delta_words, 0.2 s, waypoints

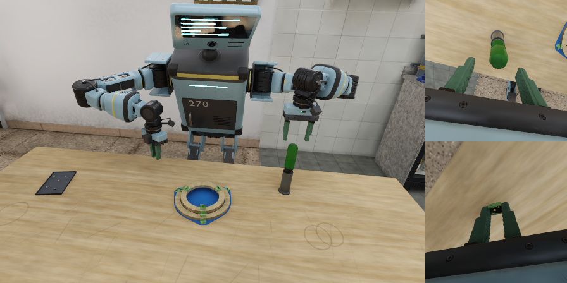R -231 582 945, 0 100 1, 78 0 -62, 19. L 310 411 814, 0 100 -1, -100 0 6, 66. Base. Camera 656, 1 47 88, 100 -2 0

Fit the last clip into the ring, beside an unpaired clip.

R right 30 up 11 near 16 cw 20 close 19 L down 1 B500500500
